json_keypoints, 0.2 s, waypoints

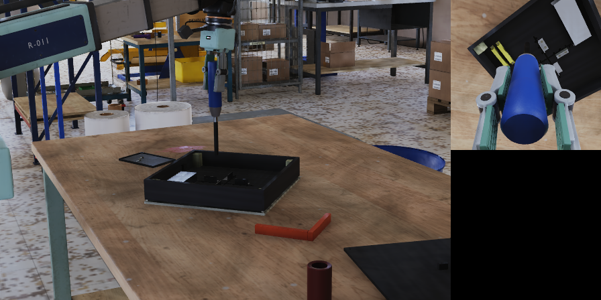R 671 247 293, -13 -3 -99, -25 97 0, 31. Base. Camera 16 -1396 583, 37 90 -25, 92 -39 -2
{"arm": {"points": [686.1, 251.2, 412.4, 677.4, 222.5, 293.5, 664.7, 271.9, 293.4]}, "base": [0.0, 0.0, 0.000]}

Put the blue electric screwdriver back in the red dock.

{"arm": {"points": [681.4, 218.5, 421.4, 671.4, 194.4, 302.4, 661.1, 234.6, 302.4]}}
